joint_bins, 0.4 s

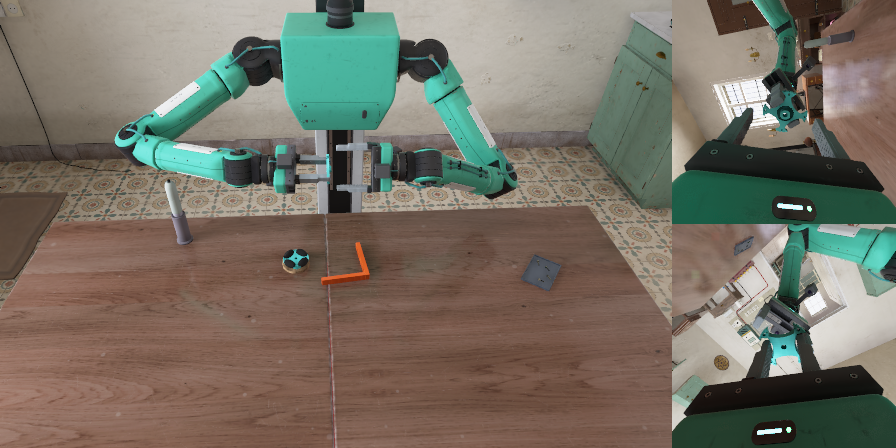R joints 53 53 -62 122 -35 29 -48, 473 -36 327, 1 100 0, -91 1 42, 36. L joints 32 34 -35 122 106 -45 27, 473 2 330, 3 -100 0, 34 1 -94, 88. Torso joints 630. Base. Camera 1443 -4 989, -76 -1 -65, 0 100 0

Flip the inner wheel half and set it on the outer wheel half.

128 128 128 128 128 128 128 47 131 123 122 126 121 131 131 203 128 128 128 128
